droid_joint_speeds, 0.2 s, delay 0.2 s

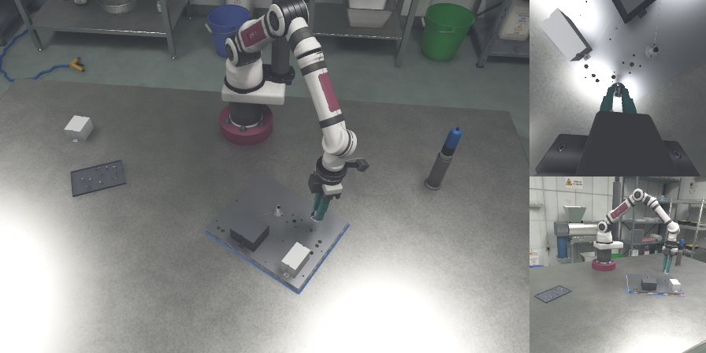R joints -35 42 92 -21 56 94, 372 233 76, 3 -9 -100, -94 -34 1, 14. Camera 1034 167 965, -65 -7 -76, -10 99 0

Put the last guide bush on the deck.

[0.05, 0.15, -0.05, 0.09, -0.09, 0.03, 0.99]
